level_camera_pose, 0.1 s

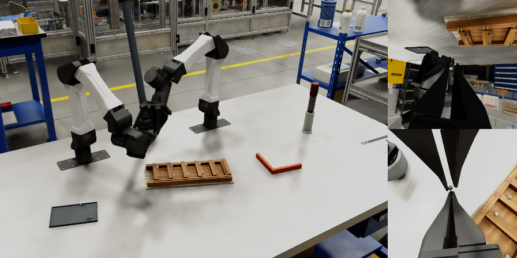R -136 755 1326, 52 59 62, 83 -19 -52, 2. L -125 744 1347, -19 67 -72, 95 -5 -30, 10. Camera 873, 1 48 88, 100 -2 0
R466689582552559562583481448002 L469686587481567428595495470010

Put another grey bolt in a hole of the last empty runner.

R466689581552559562583480449000 L468686587480567428595495469005
